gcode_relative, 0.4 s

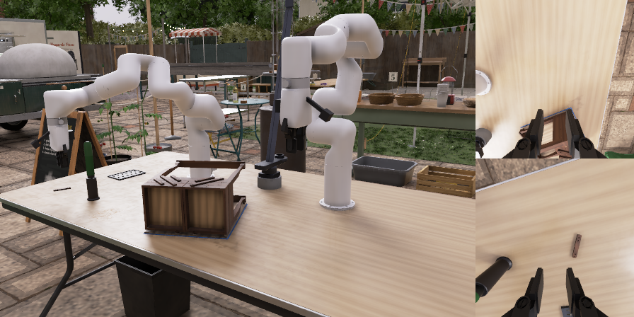R 526 -656 139, -1 0 -100, -26 -97 0, 32. L 429 366 300, 0 0 -100, 100 0 0, 32. Camera 1466 958 544, -77 -59 -23, -60 80 -3

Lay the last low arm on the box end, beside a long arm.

T1 G91 G1 X-17.0 Y-42.3 Z-49.5 A0.0 B0.1 C-6.2 S32.5
T2 G91 G1 X0.1 Y-0.1 Z0.0
